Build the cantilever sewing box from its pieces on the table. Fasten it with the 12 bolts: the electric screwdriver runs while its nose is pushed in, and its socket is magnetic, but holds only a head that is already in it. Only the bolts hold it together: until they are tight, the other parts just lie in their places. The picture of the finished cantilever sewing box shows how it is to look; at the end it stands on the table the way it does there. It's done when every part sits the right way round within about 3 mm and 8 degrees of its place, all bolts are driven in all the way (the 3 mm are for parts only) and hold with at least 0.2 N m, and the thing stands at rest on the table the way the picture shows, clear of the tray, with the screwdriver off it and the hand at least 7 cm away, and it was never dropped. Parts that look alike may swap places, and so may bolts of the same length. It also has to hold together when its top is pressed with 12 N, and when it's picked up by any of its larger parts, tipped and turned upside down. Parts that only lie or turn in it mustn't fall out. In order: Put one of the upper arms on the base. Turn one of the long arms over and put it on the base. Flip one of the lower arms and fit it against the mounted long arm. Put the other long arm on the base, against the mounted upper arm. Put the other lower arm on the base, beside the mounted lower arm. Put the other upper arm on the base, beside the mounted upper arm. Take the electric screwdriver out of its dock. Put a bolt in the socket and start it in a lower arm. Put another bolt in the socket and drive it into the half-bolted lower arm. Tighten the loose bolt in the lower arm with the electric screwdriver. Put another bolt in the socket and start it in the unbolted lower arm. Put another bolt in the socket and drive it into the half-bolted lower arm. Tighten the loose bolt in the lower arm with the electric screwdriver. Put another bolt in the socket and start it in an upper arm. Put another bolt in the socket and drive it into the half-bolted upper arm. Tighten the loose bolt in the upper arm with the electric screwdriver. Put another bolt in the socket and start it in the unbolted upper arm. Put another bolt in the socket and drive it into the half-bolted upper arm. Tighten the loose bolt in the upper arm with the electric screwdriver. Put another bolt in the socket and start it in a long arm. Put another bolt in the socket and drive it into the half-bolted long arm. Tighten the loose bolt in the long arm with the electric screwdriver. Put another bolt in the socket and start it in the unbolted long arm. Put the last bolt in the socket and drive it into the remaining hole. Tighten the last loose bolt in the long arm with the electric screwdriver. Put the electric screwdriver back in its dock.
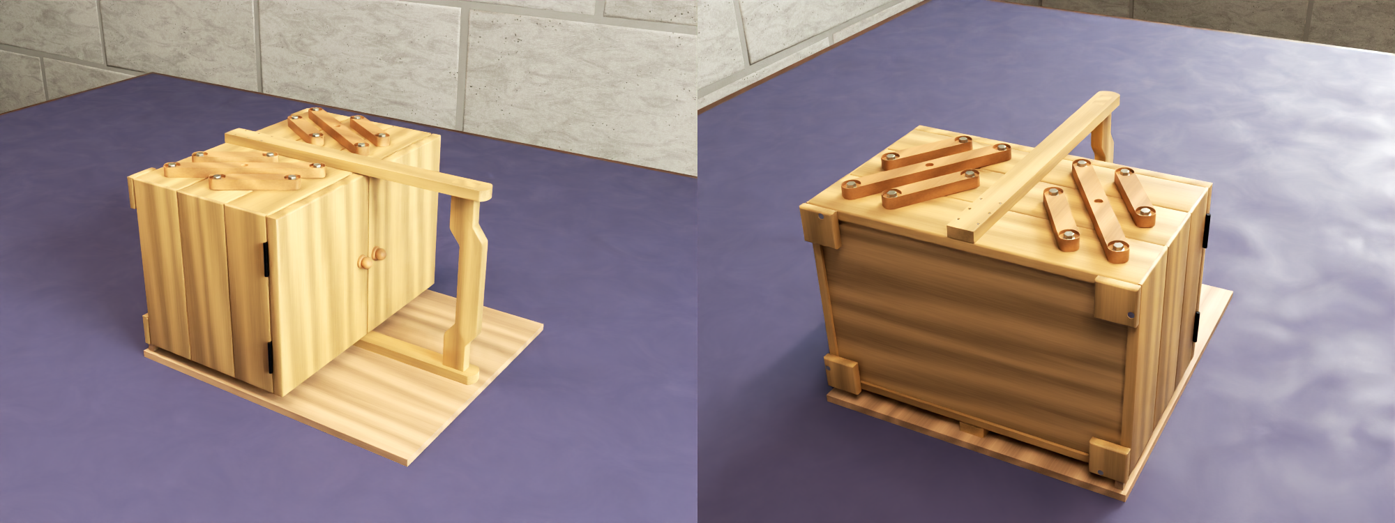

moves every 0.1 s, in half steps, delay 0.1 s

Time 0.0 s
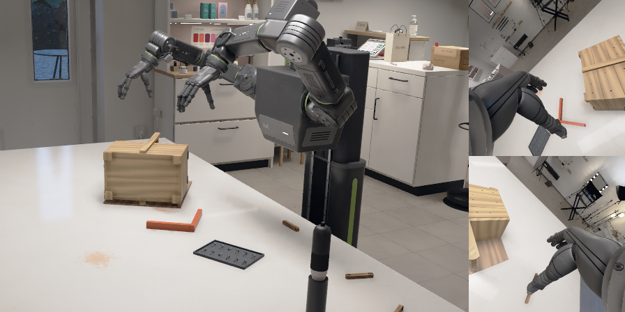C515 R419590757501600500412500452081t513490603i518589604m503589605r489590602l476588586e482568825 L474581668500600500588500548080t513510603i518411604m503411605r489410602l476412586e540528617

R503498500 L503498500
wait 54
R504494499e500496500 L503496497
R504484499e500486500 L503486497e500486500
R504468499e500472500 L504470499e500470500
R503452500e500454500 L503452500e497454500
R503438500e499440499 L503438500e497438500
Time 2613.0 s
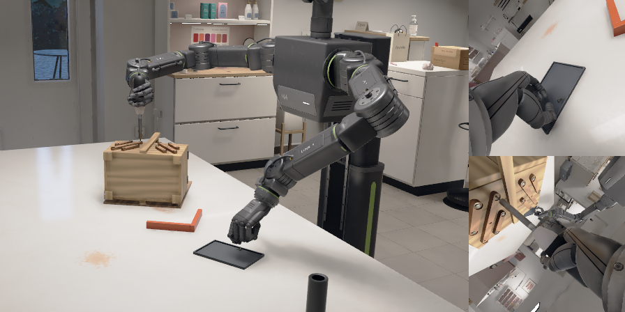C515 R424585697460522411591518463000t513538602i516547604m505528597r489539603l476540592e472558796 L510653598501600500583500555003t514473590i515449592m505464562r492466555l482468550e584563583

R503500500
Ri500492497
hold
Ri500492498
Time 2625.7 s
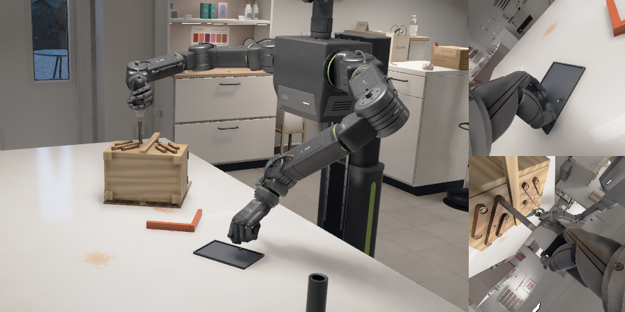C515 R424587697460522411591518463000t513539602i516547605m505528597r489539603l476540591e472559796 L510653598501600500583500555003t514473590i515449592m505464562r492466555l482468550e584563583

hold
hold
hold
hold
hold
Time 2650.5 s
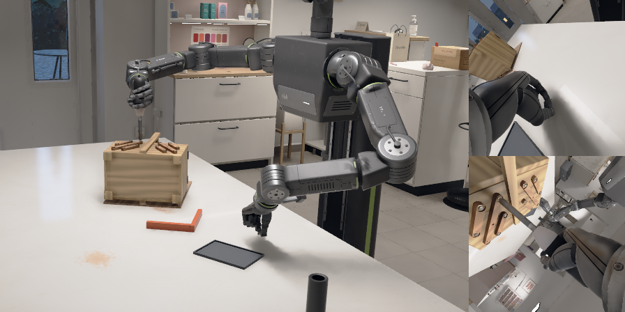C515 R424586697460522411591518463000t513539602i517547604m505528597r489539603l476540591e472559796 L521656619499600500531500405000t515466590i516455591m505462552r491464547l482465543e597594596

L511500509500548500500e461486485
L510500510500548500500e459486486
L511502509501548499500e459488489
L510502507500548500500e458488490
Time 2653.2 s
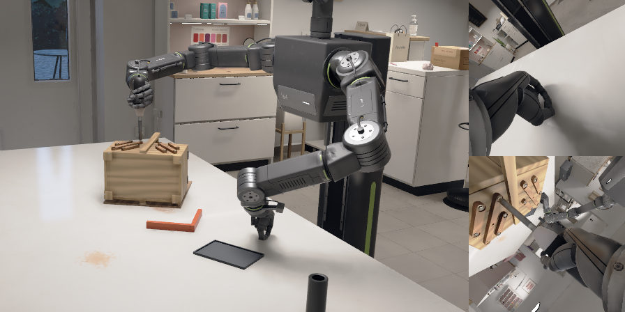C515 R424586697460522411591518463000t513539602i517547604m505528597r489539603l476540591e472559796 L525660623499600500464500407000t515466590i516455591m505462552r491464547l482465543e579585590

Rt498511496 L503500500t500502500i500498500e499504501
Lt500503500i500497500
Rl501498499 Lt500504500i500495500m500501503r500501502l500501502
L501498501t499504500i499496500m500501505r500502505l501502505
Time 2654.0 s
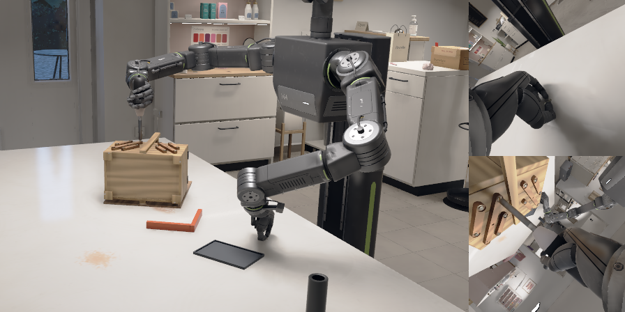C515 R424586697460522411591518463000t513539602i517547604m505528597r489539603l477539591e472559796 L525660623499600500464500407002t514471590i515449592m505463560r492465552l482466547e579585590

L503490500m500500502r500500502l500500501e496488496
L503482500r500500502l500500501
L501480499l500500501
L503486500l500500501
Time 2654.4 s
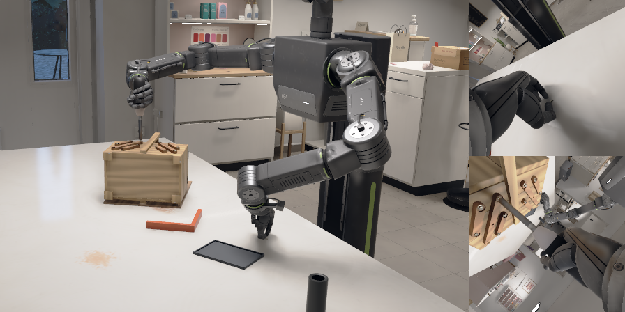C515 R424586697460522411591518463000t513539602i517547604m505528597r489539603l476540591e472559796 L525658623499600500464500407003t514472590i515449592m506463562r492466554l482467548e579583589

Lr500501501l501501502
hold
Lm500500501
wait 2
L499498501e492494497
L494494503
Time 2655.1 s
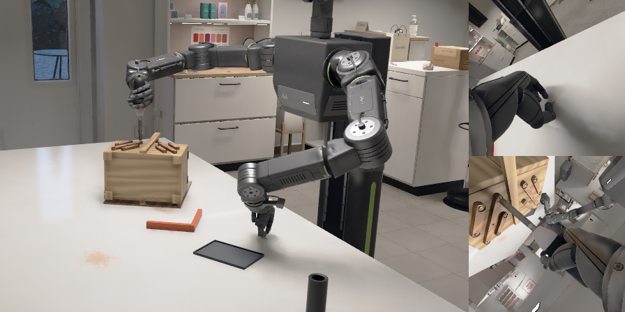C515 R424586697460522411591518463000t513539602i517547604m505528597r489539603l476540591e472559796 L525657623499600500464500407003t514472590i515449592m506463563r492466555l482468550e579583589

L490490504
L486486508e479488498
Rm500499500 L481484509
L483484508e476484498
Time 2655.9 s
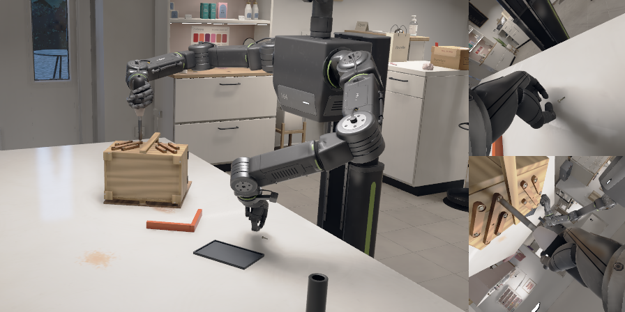C515 R424586697460522411591518463000t513539602i517547604m505528598r489539603l476540591e472559796 L520654624499600500464500407003t514472590i515449592m506463563r492466555l482468550e574580588

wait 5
Rt498511496
hold
hold
hold
Rt498512495i499491497 L506502500
L509506497e497494497
L514512495
Ri500491497 L517516492
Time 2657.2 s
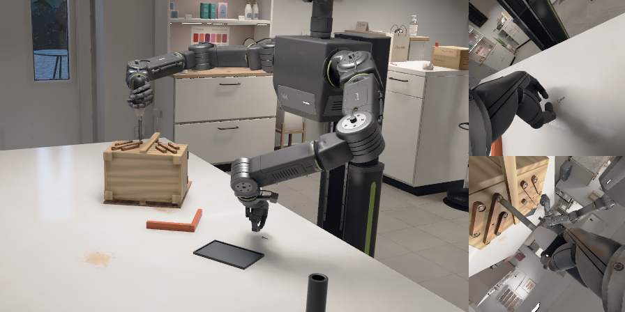C515 R424586697460522411591518463000t513539602i516548604m505528598r489539603l476540591e472559796 L521655624499600500464500407003t514472590i515449592m506463563r492466555l482468550e574579588

L517518492e501494499
L513518496
L507514499
L503510500
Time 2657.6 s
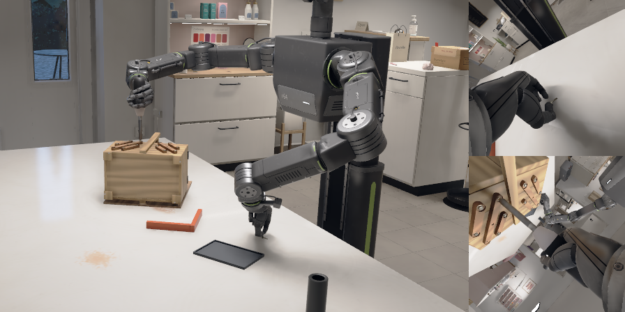C515 R424586697460522411591518463000t513539602i516548604m505528598r489539603l476540591e472558796 L523658623499600500464500407003t514472590i515449592m506463563r492466555l482468550e575579588

L504506504
L508504512
L511502514
Rm500499499 L512500513
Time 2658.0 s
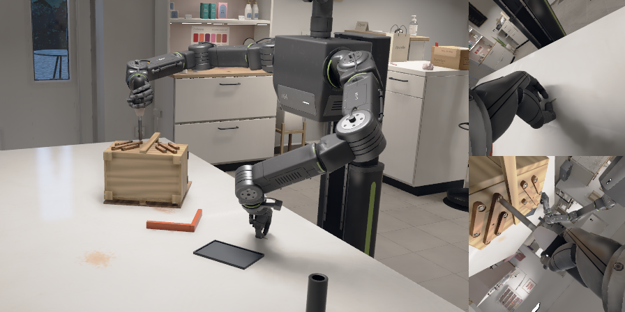C515 R424586697460522411591518463000t513539602i516548604m505528598r489539603l476540591e472558796 L524659624499600500464500407003t514472590i515449592m506463563r492466555l482468550e575579588

L512500510
L514500509
Rl500499500 L513500507
L514500506
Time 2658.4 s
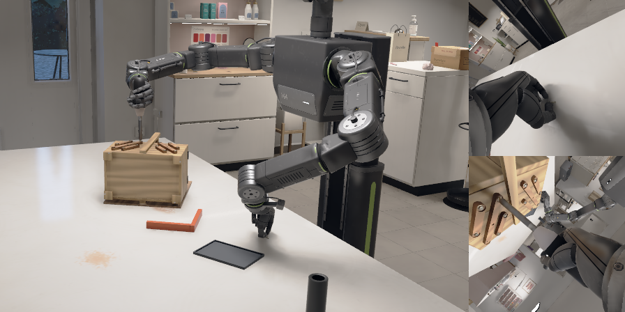C515 R424586697460522411591518463000t513539602i516548604m504528597r489539603l476540591e472558796 L526659626499600500464500407003t514472590i515449592m506463563r492466555l482468550e576579588

L515500505
L517498503
L513498502
Ri500492497
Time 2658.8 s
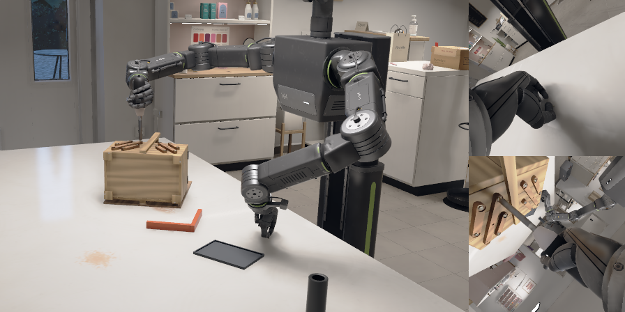C515 R424586697460522411591518463000t513539602i516548604m504528597r489539603l476540592e472558796 L528659626499600500464500407003t514472590i515449592m506463563r492466555l482468550e578579588

hold
hold
Rl501498499 L503500500
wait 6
Rl500499500
hold
L503498500
Ri501492498 L503494500
L503488500501496501500
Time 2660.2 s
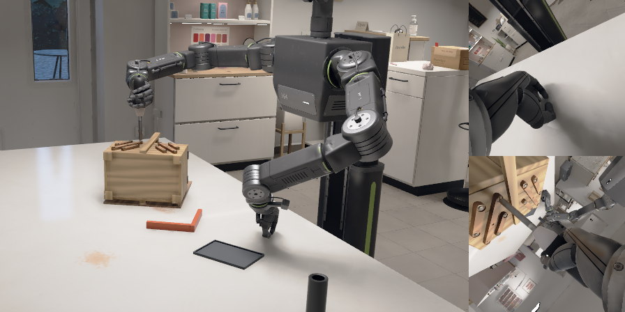C515 R424586697460522411591518463000t513539602i516548604m504528597r489539603l476540591e472558796 L528659626499600500464500407003t514472590i515449592m506463563r492466555l482468550e578578588

L501478499506492503500
Ri499490497 L503470497510486505500
L503462494517478506500
L504456493521470508500
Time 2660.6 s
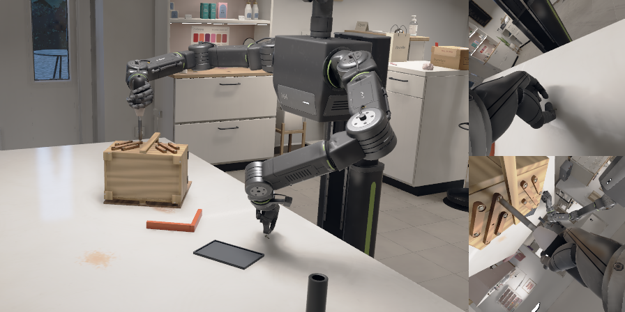C515 R424586697460522411591518463000t513539602i516548605m504528597r489539603l476540591e472558796 L528655626497600505470504405003t514472590i515449592m506463563r492466555l482468550e582576587

Ri500492497 L504454493525466509500
L504454493527462511500
Ri501491497 L504454493525460509500
Rt497511496 L504454493524460508500
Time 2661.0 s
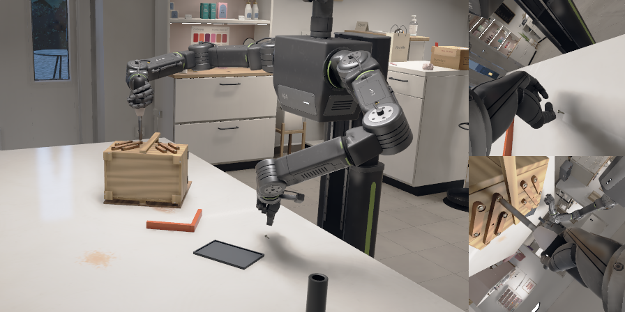C515 R424586697460522411591518463000t513539602i517548604m504528597r489539603l476540591e472558796 L528647626490598517489516402003t514472590i515449592m506463563r492466555l482468550e591573586

Ri500491497 L504452493524458505500
Rl501498499 L504452493524458505500
L504454493523456503500
Rt498512495 L504454496521456502500
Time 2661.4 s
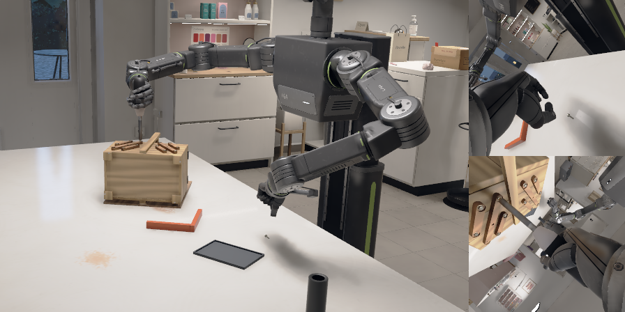C515 R424586697460522411591518463000t513539602i517548604m504528597r489539603l476540591e472559796 L528639625482595526512529405003t514472590i515449592m506463563r492466555l482468550e600568586

L504454496520456501500
L504452496518456499500
L504454496517456498500
L504456496516454496500
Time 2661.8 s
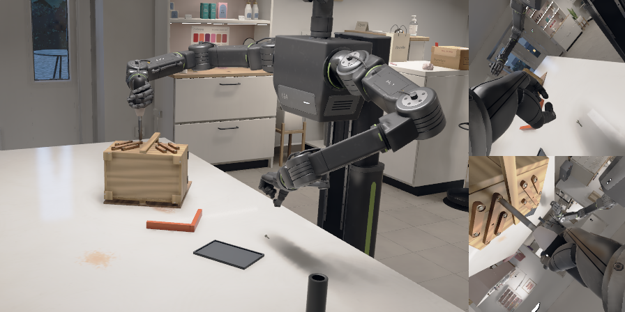C515 R424586697460522411591518463000t513539602i517548604m504528597r489539603l477540591e472559796 L528631624475592531535538415003t514472590i515449592m506463563r492466555l482468550e609563587

L504462496514454495500
Rl500499500 L506472497513454493500
L504490499512456492500
L503506497512456489500
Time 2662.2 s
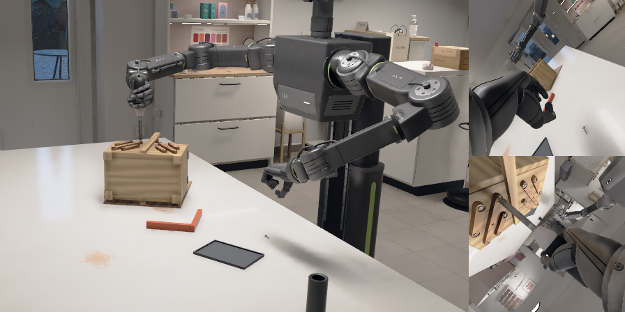C515 R424586697460522411591518463000t513539602i517548604m504528597r489539603l476540591e472559796 L529626624470591530557542430003t514472590i515449592m506463563r492466555l482468550e615557589

L501522499510456488500
L502534496509454486500
L503540497507456485500
L502544496508456482500
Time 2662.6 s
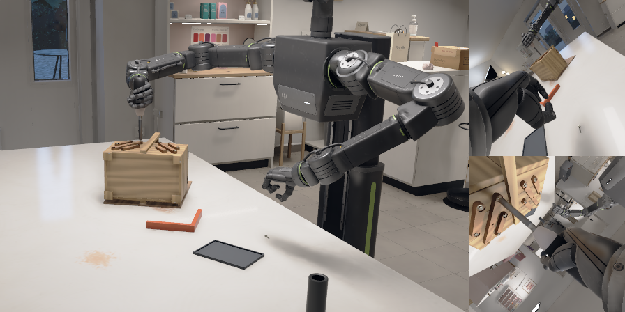C515 R424586697460522411591518463000t513539602i517548604m504528597r489539603l476540591e472559796 L528631623470591528576541449003t514472590i515449592m506463563r492466555l482468550e616557589

L502544496506456480500
L503544497505458479500
L503544497503458477500
L501544499503458477500
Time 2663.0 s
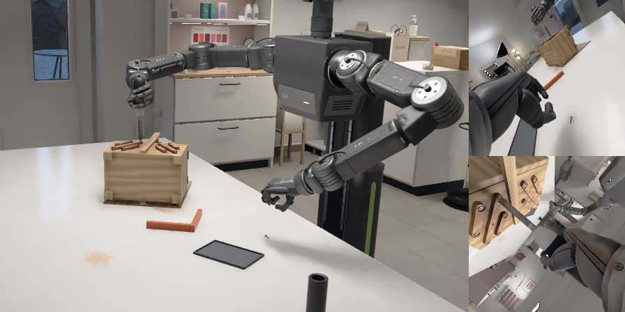C515 R424586697460522411591518463000t513539602i517548604m504528597r489539603l476540591e472559796 L528639622475594525590532471003t514472590i515449592m506463563r492466555l482468550e616559589

L501544499504460475500
L501544499505460473500
Rl501498499 L500544497504462472500
L503544497502464470500e466518491
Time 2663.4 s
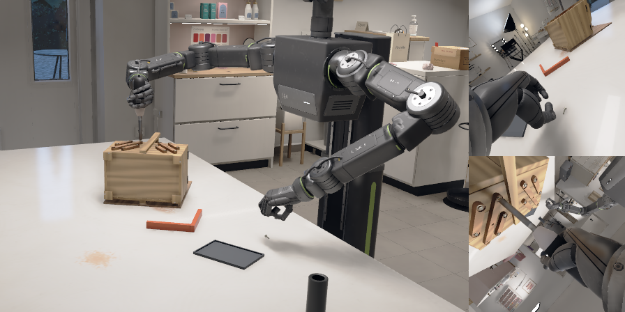C515 R424586697460522411591518463000t513539602i517548604m504528597r489539603l476540591e472559796 L528646621483596523598519493003t514472590i515449592m506463563r492466555l482468550e613562589

L503540497502466470500
L503534497501470475500
L501528499501476480500
L501520499500484486500
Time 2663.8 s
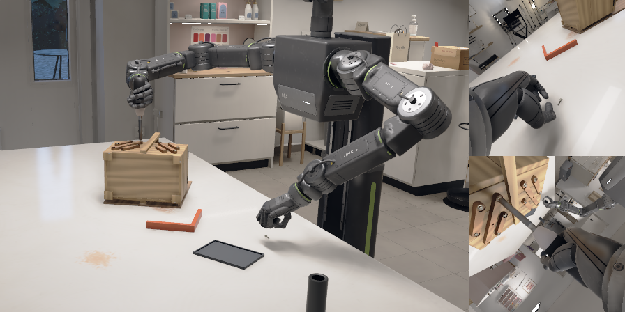C515 R424586697460522411591518463000t513539602i517548604m504528597r489539603l477539591e472558796 L528652621494597522599504511003t514472590i515449592m506463563r492466555l482468550e608565587

Rl500499500 L501512499500490492500
hold
hold
hold
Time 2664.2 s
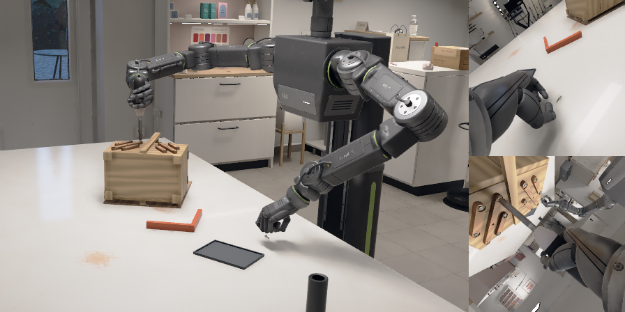C515 R424586697460522411591518463000t513539602i517548604m504528597r489539603l476540591e472558796 L528654621497598522599500515003t514472590i515449592m506463563r492466555l482468550e607566587

L501498501
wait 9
L501500501500498500500
L501502504500494500500
L500504506500488500500
L498506510500484500500
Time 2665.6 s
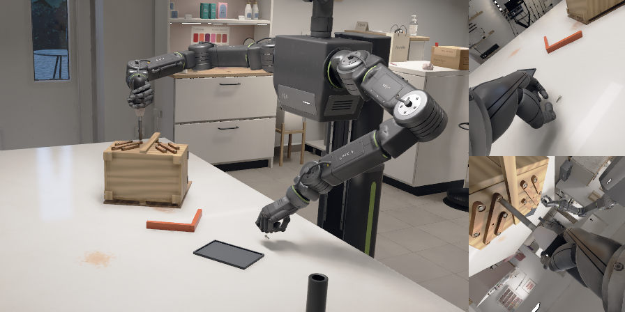C515 R424586697460522411591518463000t513539602i517548604m504528597r489539603l476540591e472558796 L528654621496597522599500517003t514472590i515449592m506463563r492466555l482468550e606566587

L498506510500480500500
L498506510500478500500
L498506510500476500500
L498508510500476500500
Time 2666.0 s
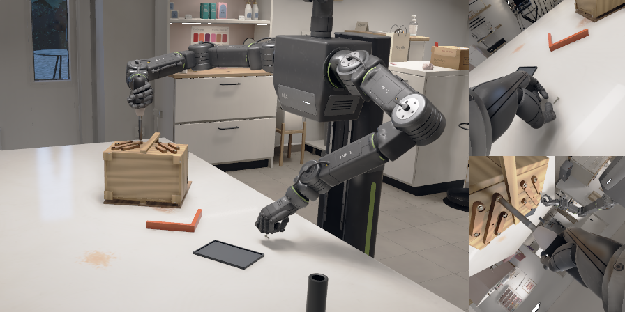C515 R424586697460522411591518463000t513539602i517548604m504528597r489539603l476540591e472558796 L528655622494597522596499528003t514472590i515449592m506463563r492466555l482468550e605569587

L497506508499476501500
L497506508499476501500
L498506510500480500500
L498504507500484500500
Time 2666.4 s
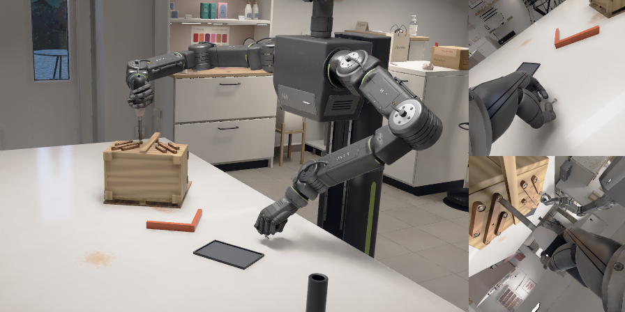C515 R424586697460522411591518463000t513539602i517548604m504528597r489539603l476540591e472558796 L527656624491598520591500541003t514472590i515449592m506463563r492466555l482468550e604572588

L500506506500488500500
L501508504
Rl501498499 L501510501
L503512500
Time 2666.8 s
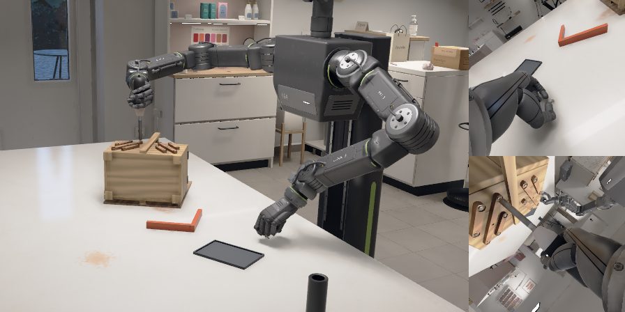C515 R424586697460522411591518463000t513539602i517548604m504528597r489539603l476540591e472558796 L526658625490597520588500547003t514472590i515449592m506463563r492466555l482468550e603574588

L503510500
L501498501
Rl500499500
hold
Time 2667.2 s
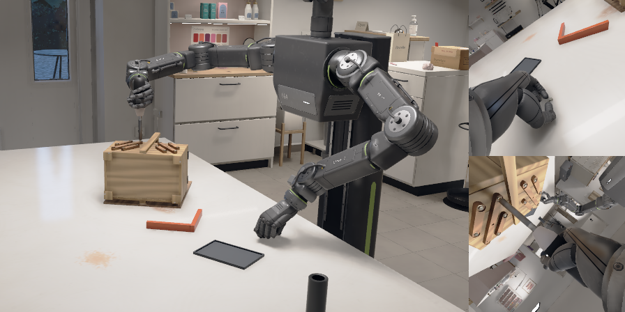C515 R424586697460522411591518463000t513539602i517548604m504528597r489539603l477539591e472558796 L526659625490597520588500547003t514472590i515449592m506463563r492466555l482468550e603575588

hold
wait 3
L503502500
L503504500
L503506500
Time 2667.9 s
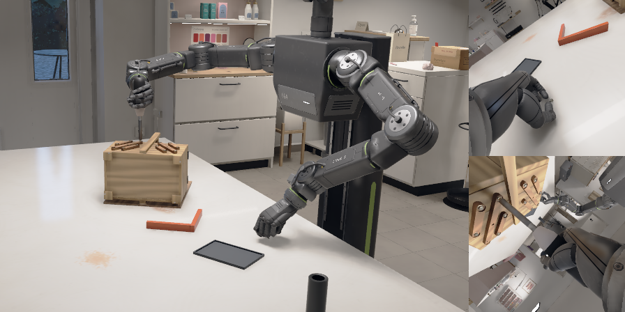C515 R424586697460522411591518463000t513539602i517548604m504528597r489539603l476540591e472558796 L526658625490598520588500547003t514472590i515449592m506463563r492466555l482468550e603575588

hold
hold
L501502501
L501502501
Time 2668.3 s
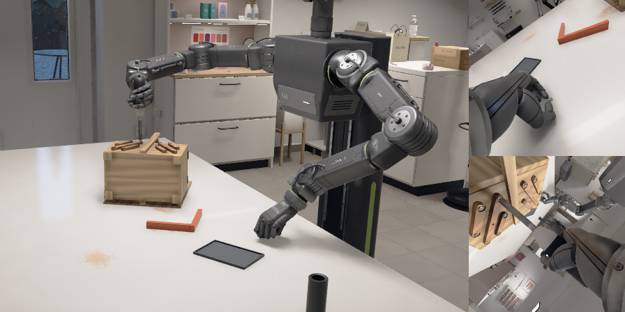C515 R424586697460522411591518463000t513539602i517548604m504528597r489539603l476540591e472558796 L526659624490598520588500547003t514472590i515449592m506463563r492466555l482468550e603575588

L501504501
hold
L503502500
L503502500
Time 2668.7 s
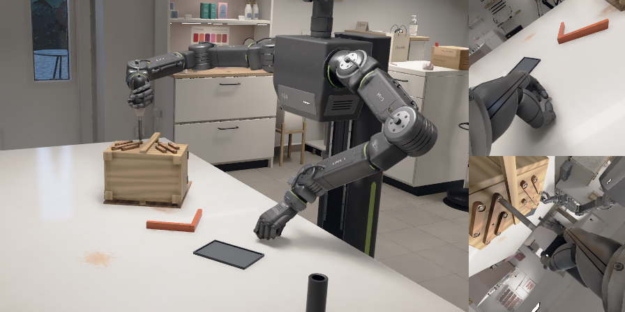C515 R424586697460522411591518463000t513539602i517548604m504528597r489539603l476540591e472558796 L526660625490597520588500547002t514472590i515449592m506463563r492466555l482468550e602575588

L503498500
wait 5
L500500500
L501502501
L501504501i500501499
L503504500t501497499i501503498m500500499r500500499l500499499
Lt501495498i501506498m500500497r500500497l500500498
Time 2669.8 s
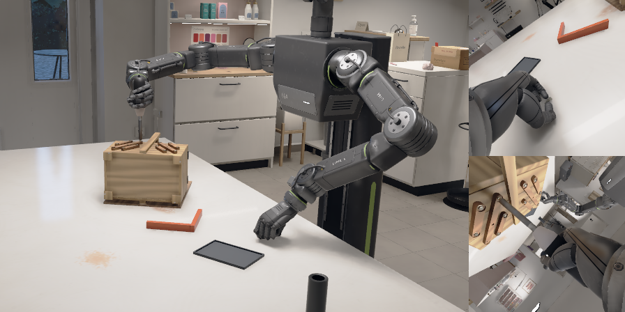C515 R424586697460522411591518463000t513539602i517548604m504528597r489539603l476540591e472558796 L526660625490597520588500547002t514472590i515450591m506463563r492466555l482468550e602576588

Lt501495498i501505498
Lt500496499m500500497l501500498
Li500502500m500500497r500500498l501499498
Lt500498500i500502500r500500498
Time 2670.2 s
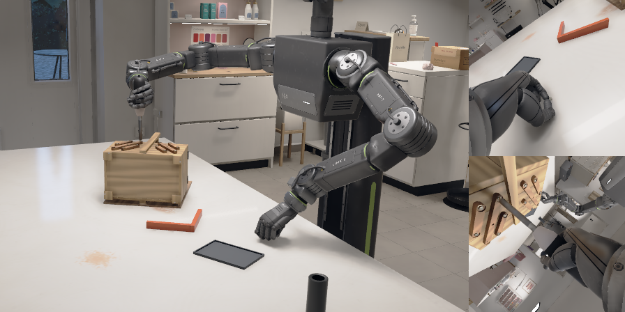C515 R424586697460522411591518463000t513539602i517548604m504528597r489539603l476540591e472558796 L526660624490597520588500547000t515467588i516455589m506463559r492466553l483467547e602576589

Lt500497500i500503500m500500497r500500498l500500498
Lt500497499r500500498l500500498
Lt500496499i501504499m500500497r500500498
Lr500500498l500499498
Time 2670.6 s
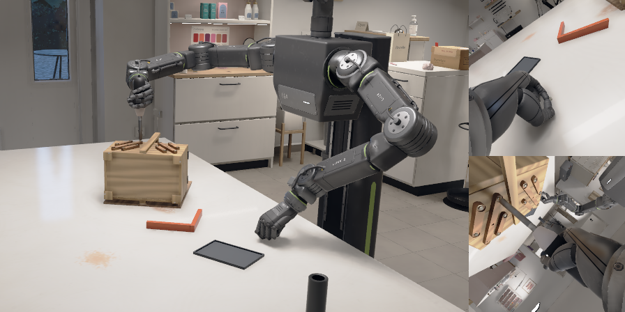C515 R424586697460522411591518463000t513539602i517548604m504528597r489539603l476540591e472558796 L526660624490598520588500547000t515466589i516455590m506463556r492466550l482467545e602576589

Lt500498500i500502499m500499498r500499498
Lm500499500r500499499
Lm500500501r500498500l500500501
hold
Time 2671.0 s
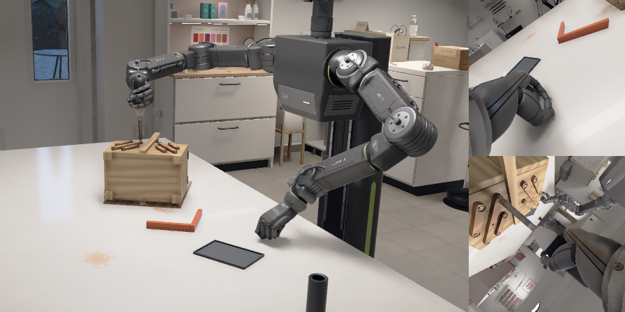C515 R424586697460522411591518463000t513539602i517548604m504528597r489539603l476540591e472558796 L526660624490597520588500547000t515466589i516455591m506463554r492465548l482466544e602576588

Lt500498499m500500501r500499501
hold
L501498501
L501492501m500500501
L501486501
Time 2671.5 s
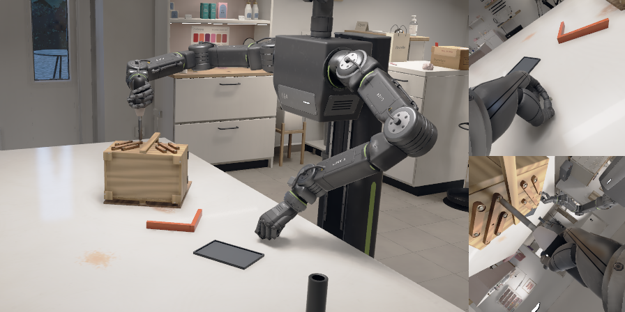C515 R424586697460522411591518463000t513539602i517548604m504528597r489539603l476540591e472558796 L526660625490598520588500547000t515466589i516455591m506463555r492464549l482466545e602575588

L503482500t500497499i500503498
L503482500t501496499i501504498m500500499
L501484499m500500498r499500499l500499499
L501488499t501496498i501505498r499500498
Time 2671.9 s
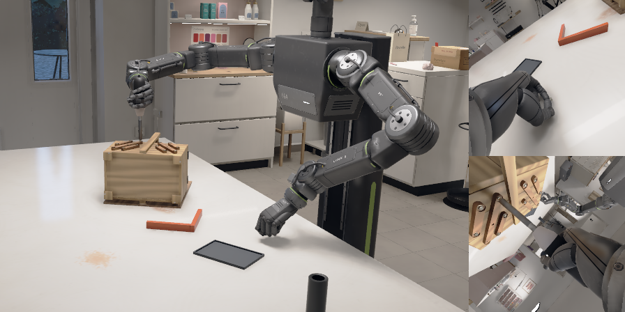C515 R424586697460522411591518463000t513539602i517548604m504528597r489539603l476540591e472558796 L526657624490598520588500547000t515466590i516455591m506463555r492464549l482466545e603574588

Lm500499498
Lr500499499l500500499
hold
hold
hold
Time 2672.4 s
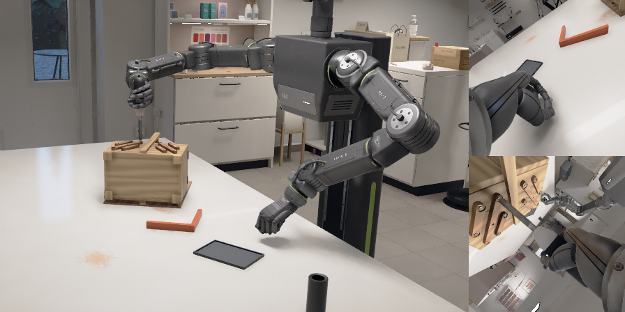C515 R424586697460522411591518463000t513539602i517548604m504528597r489539603l476540591e472558796 L526657624490598520588500547000t515466590i516456591m506462553r491464547l481465543e604573588

Lr500500499
hold
hold
hold
hold
Rl501498499
hold
hold
Rl500499500
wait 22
Rl501498499
hold
hold
hold
Rl500499500
hold
hold
hold
hold
hold
hold
hold
hold
hold
hold
hold
hold
hold
hold
hold
hold
hold
hold
Lt501495498
hold
hold
hold
Li501505497
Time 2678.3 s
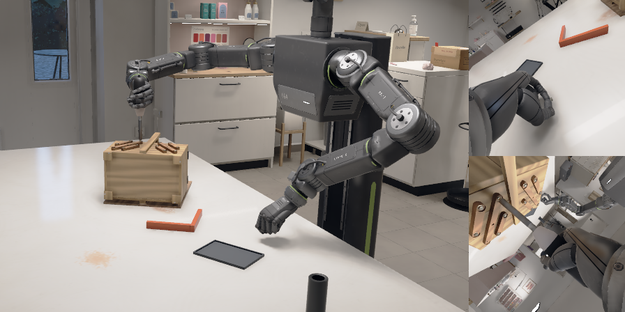C515 R424586697460522411591518463000t513539602i517548604m504528597r489539603l476540591e472558796 L526657624490598520588500547000t515466590i516455591m506462553r491464547l481465543e604573588

hold
hold
hold
hold
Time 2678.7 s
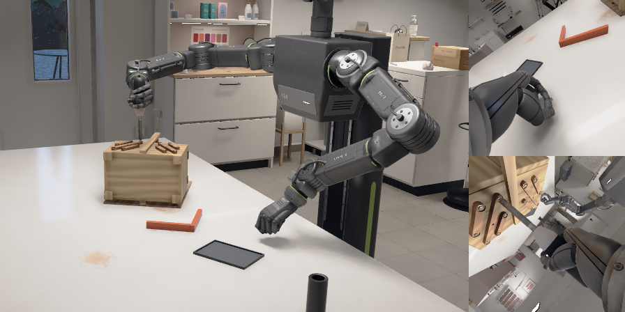C515 R424586697460522411591518463000t513539602i517548604m504528597r489539603l476540591e472558796 L526657624490598520588500547000t515466590i516456591m506462553r491464547l481465543e604573588

hold
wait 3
R503496500 L500496500
R503494500 L496494498
R503488500 L487488495
